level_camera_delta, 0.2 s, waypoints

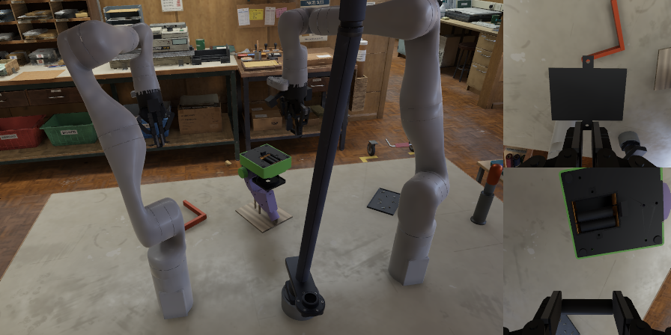R 119 466 1064, 1 100 0, -46 1 89, 48. L -305 481 1039, 16 93 -33, 90 -1 43, 8. Camera 813, -2 50 87, 100 3 0

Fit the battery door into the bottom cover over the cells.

R447503477500492501491 L500500500500500500492
